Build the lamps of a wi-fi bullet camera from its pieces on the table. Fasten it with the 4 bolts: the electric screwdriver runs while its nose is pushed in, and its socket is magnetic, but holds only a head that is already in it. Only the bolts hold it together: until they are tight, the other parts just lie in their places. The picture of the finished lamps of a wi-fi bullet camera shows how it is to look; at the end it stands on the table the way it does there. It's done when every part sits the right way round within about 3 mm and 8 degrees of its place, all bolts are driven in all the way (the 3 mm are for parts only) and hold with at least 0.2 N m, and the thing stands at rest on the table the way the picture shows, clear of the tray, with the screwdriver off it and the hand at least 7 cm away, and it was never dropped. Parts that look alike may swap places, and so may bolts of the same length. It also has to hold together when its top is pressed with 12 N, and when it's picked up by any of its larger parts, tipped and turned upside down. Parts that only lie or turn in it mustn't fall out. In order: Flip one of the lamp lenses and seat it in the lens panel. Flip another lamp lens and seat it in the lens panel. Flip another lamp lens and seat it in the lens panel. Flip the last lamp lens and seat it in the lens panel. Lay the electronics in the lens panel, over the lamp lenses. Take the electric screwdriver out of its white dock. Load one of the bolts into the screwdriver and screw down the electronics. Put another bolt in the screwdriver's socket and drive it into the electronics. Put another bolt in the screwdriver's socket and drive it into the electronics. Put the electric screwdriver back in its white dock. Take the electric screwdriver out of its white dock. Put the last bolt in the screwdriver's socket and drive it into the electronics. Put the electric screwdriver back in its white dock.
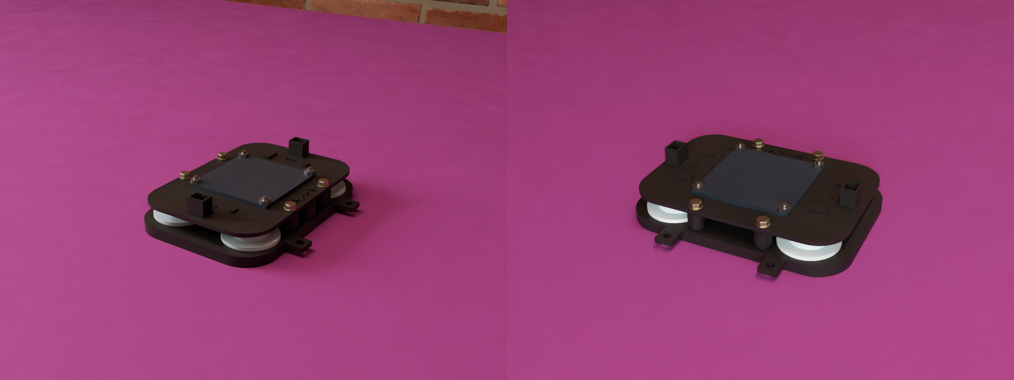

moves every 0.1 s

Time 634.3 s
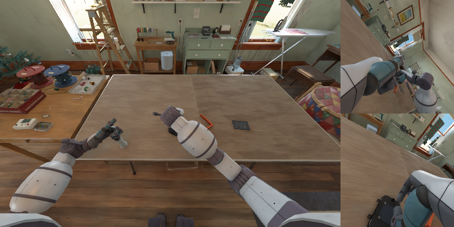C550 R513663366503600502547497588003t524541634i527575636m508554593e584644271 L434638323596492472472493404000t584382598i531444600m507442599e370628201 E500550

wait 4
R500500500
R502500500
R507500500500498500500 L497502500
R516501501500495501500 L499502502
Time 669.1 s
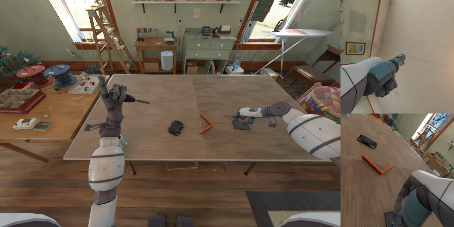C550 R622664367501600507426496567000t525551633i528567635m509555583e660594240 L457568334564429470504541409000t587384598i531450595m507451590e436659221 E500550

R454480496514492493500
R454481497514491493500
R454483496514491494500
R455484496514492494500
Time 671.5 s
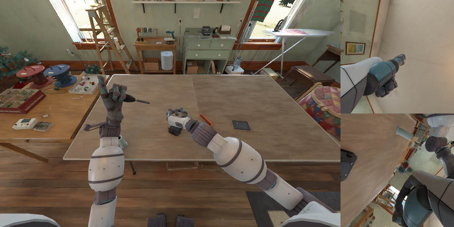C550 R509625364499511599402520497000t525551633i528566635m509555583e625633247 L457568334564429470504541409000t587384598i531450595m507451590e436659221 E500550

R459490498515491493500e480509515
R459489499514491493500
R461488499513491493500
R464486499512493493500
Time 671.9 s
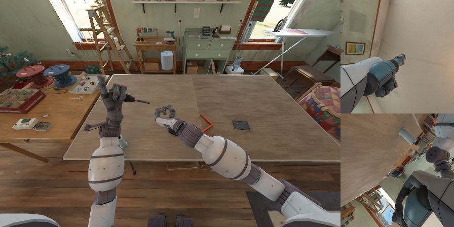C550 R491618364487491599406532491000t525551633i528566634m509555583e617636255 L457568334564429470504541409000t587384598i531450595m507451590e436659221 E500550

R469486497509494495500
R474485493506496497500
R480485492
R486488493
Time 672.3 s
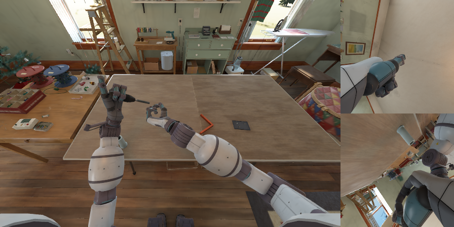C550 R481613361483484597407537490000t525551633i528566634m509555583e610637262 L457568334564429470504541409000t587384598i531450595m507451590e436659221 E500550

R491491496500499500500e492502504
R495495498
hold
hold
hold
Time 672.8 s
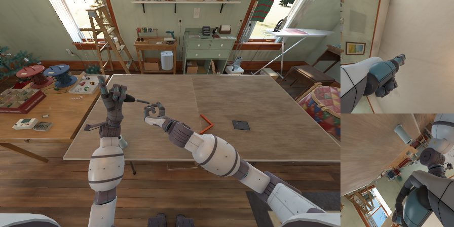C550 R478610360482484597408537489000t525551633i528566634m509555583e608638263 L457568334564429470504541409000t587384598i531450595m507451590e436659221 E500550

hold
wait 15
R499499499
hold
R498498499500501500500
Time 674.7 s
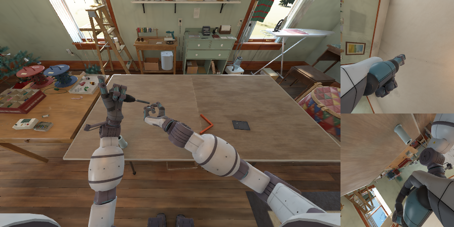C550 R478610360482484597408537489000t525551633i528566634m509555583e608638263 L457568334564429470504541409000t587384598i531450595m507451590e436659221 E500550

R498496499
R498496499
hold
hold
R500499500
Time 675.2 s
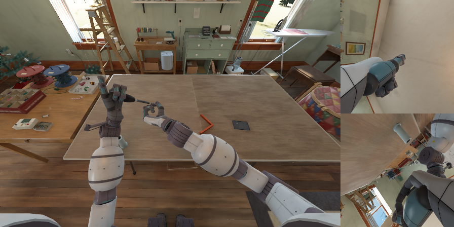C550 R477609360483484597408537490000t525551633i528566634m509555583e607639263 L457568334564429470504541409000t587384598i531450595m507451590e436659221 E500550

hold
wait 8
R500500499
R499499499
R497498498
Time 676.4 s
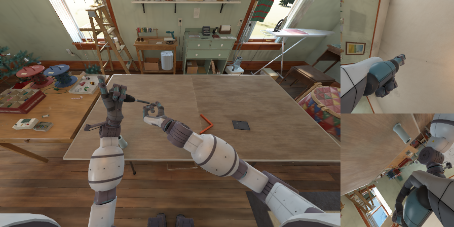C550 R477609360483484597407537490000t525551633i528566634m509555583e606639264 L457568334564429470504541409000t587384598i531450595m507451590e436659221 E500550

R496497497
R496496497
R497496498
R498497499500499500500
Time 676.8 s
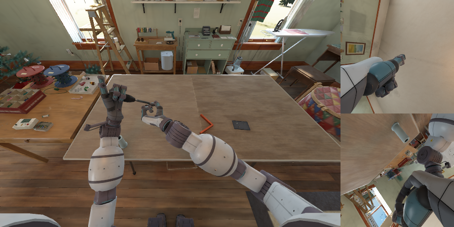C550 R476607359483484597407537490000t525551633i528566634m509555583e605639264 L457568334564429470504541409000t587384598i531450595m507451590e436659221 E500550

hold
R498498500
R497499500 Lm500500495
R497500500
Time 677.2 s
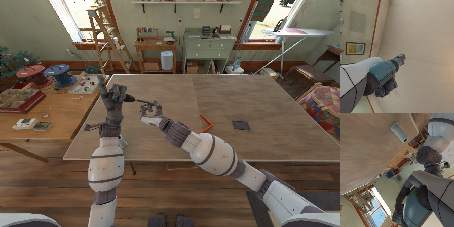C550 R475607359482484597408536489000t525550633i528566634m509555583e605639265 L457568334564429470504542409000t587384598i531450595m507451590e436659221 E500550

R498500500
R498499499
R499499498500501499500
Li500501495
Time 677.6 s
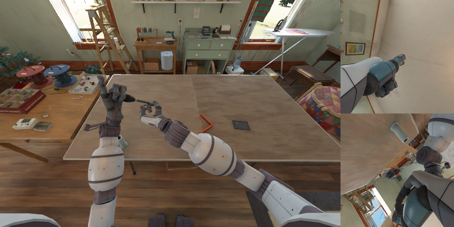C550 R474607359482484597408537489000t526550633i528566634m509555583e604639265 L457568334564429470504542409000t587384598i531450595m507451590e436659221 E500550

R499499499501501497500i500498499
R499498500501501496500
R500498500501502495500
R500498499501502494500t499503498i500497498m500500499
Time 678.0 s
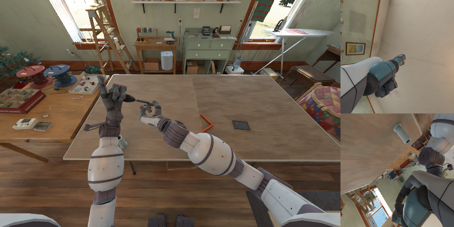C550 R474607359483484597410542491000t526550633i528566634m509555583e603639267 L457568334565430470504542409000t587384598i531450595m507451590e436659221 E500550

R500498499502503493500t500504498i501496498m500501497
R499498499502503492500
R499498499502503493500m500501497
R499497499501502494500t499504498
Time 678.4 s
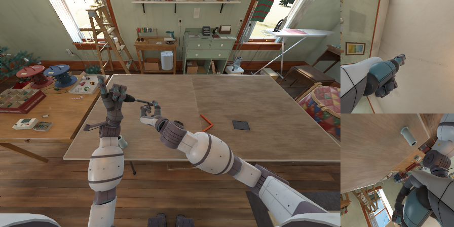C550 R474606359485482597415552496000t526550633i528566634m509556580e601638270 L457568334564429470504542409000t587384598i531450595m507451590e436659221 E500550

R499498498501502496500
R498497498501501497500
R497497497
R497496497
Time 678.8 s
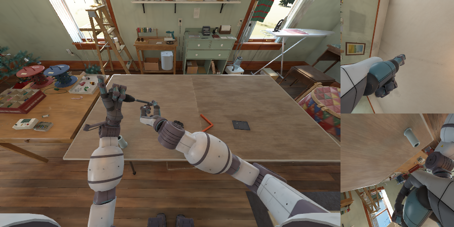C550 R474606358486482597417556498000t526550633i528566634m509556579e600638272 L457568334565430470504542409000t587384598i531450595m507451590e436659221 E500550

R498496497
R499495498500501499500
R500495498t499502499i500498500m500500501
R499495498m500499502
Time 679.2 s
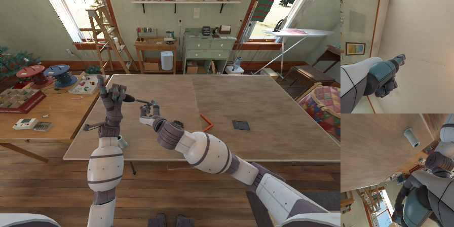C550 R474605358486482597418557499000t526550633i528566635m509556579e600638272 L457568334565430471504542409000t587384598i531450595m507451590e435659221 E500550

R499497499t499503499i500498499
R498498499m500499502
Rt499503499m500500502
R497498499
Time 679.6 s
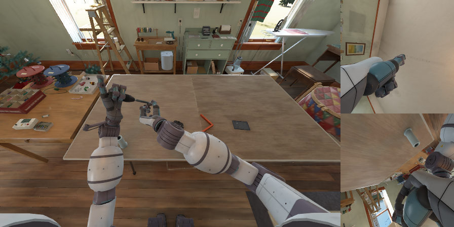C550 R474605358486482597418557499000t526551633i528566636m509555582e599638272 L457568334565430471504542409000t587384598i531450595m507451590e435659221 E500550

hold
hold
Lm501500495
Rm500500501
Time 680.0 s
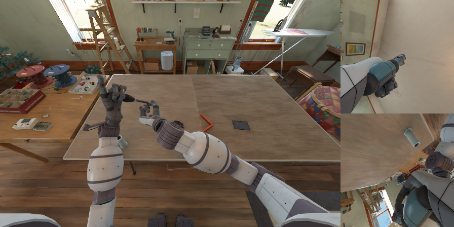C550 R474605358486482597418557499000t526551633i528567636m509555582e599638272 L457568334565430471504542409000t587384598i531451595m507452590e435659221 E500550

hold
hold
hold
hold
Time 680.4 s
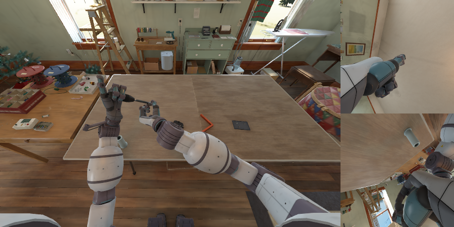C550 R474605358486482597418557499000t526551633i528567636m509555583e599638272 L457568334565430471504542409000t588384598i531451595m507452590e435659221 E500550

hold
hold
hold
hold
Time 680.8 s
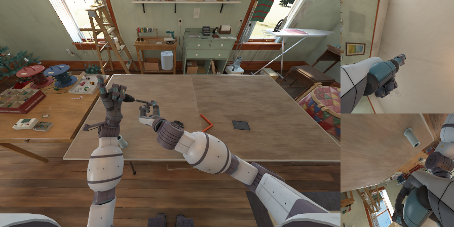C550 R474605358486482597418557499000t526551633i528567636m509555583e599638272 L457568334565430471504542409000t588384598i531451595m507452589e435659221 E500550

R500498499
R501500500 Lm500500495
R504502501
R506503502
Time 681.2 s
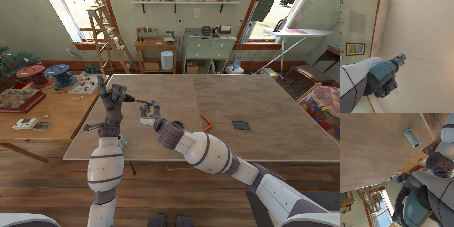C550 R475606358486482597418557499000t525551633i528567636m509555583e600638272 L457568334565430471504542409000t587384598i531451595m507452589e436659221 E500550

R507505502i501496498
R508507504
R508508505 Lm500500495
R507507505t500503499m500500499
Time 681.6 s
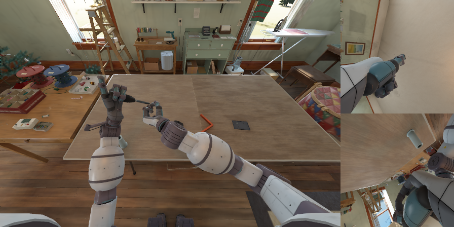C550 R478608360486482597418557499000t524552632i528565635m509555583e603637270 L457568334564429470504542409000t587384598i531451595m507453589e436659221 E500550

R506505503i500496498m500500498
R499498499m500500497 Lm500500495
Rm500500497
Ri501496498
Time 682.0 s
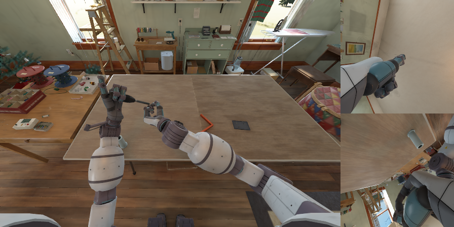C550 R478609360486482597418557499000t524552633i528565635m509555580e604637270 L457568334564429470504541409000t587384598i531451595m507453588e436659221 E500550

Li501500495
hold
hold
hold
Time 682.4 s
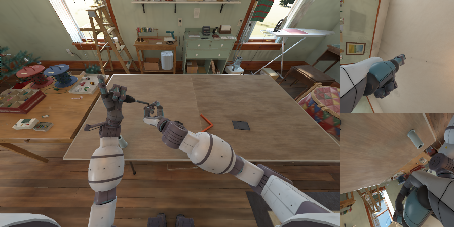C550 R478609360486482597418557499000t524552633i528565635m509555579e604637270 L457568334564429470504541409000t587384598i531451594m507453588e436659221 E500550

hold
hold
hold
hold
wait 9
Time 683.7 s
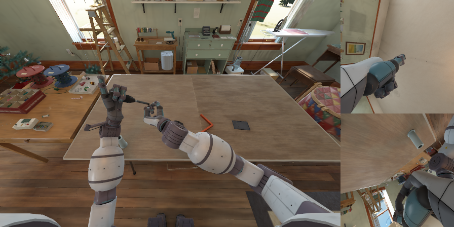C550 R478609360486482597418557499000t524552633i528565635m509555579e604637270 L457568334564429470504541409000t587384598i531451594m507453588e436659221 E500550

hold
hold
hold
hold
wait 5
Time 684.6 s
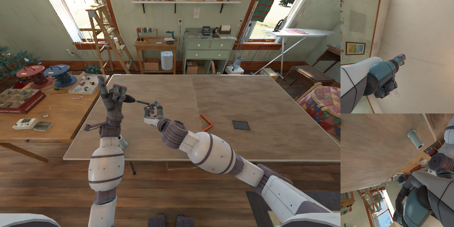C550 R478609360486482597418557499000t524552633i528565635m509555579e604637270 L457568334564429470504541409000t587384598i531451594m507453588e436659221 E500550

hold
hold
hold
hold
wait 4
